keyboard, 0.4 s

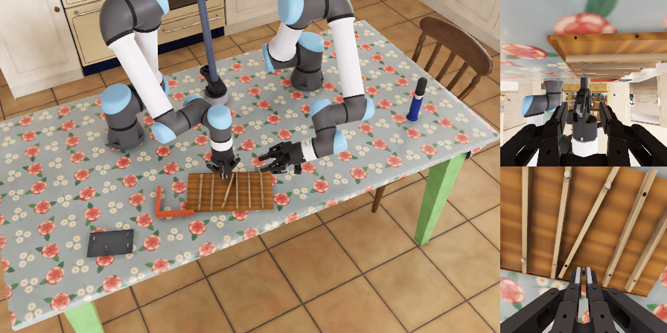R -115 1347 1218, 0 100 0, -97 0 -26, 6. L 34 1298 1221, -93 37 0, 0 -1 -100, 48. Camera 2151, -1 73 68, 100 1 0

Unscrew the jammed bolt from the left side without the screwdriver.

R> z15
